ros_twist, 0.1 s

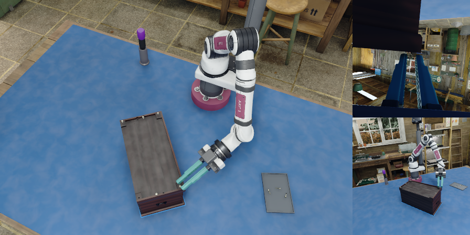R 491 82 167, 81 -47 -36, 50 87 0, 13. Camera 835 221 1068, -51 -24 -82, -42 91 0

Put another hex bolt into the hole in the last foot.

twist: {linear: {x: -0.002, y: 0.005, z: 0.020}, angular: {x: 0.00, y: 0.00, z: 0.00}}
gripper: {position: 0.013}
